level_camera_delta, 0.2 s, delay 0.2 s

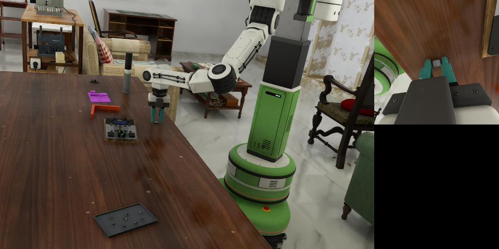R -62 611 1592, 0 100 0, -99 0 -15, 25. Base. Camera 629, 5 36 93, 99 -13 0

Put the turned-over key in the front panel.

R500500500500500500475 B500500500
